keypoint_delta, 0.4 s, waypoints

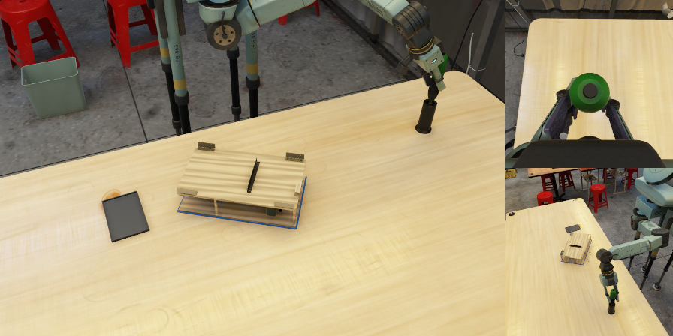R 497 779 1180, 50 85 18, 34 0 -94, 30. Base. Camera 1713, -2 68 73, 100 3 0

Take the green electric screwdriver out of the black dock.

R500440501511500473492500527 B500500500
